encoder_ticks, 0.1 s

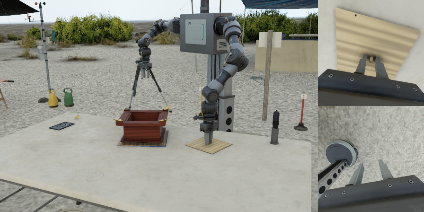R joints 82 106 -118 120 -57 -15 -87, 180 -580 238, 0 0 -100, 9 -100 0, 43. L joints 53 48 -105 70 -41 -9 31, 424 458 19, 0 1 -100, -99 -17 0, 24. Torso joints 931. Base. Camera 1634 1726 698, -55 -80 -26, -82 57 -2
2984,3255,700,3410,1402,1877,1061,43,2646,2591,852,2840,1580,1942,2399,24,931,0,0,2048

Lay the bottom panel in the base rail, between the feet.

2984,3255,700,3410,1402,1877,1062,43,2645,2591,852,2837,1582,1942,2398,0,931,0,0,2048
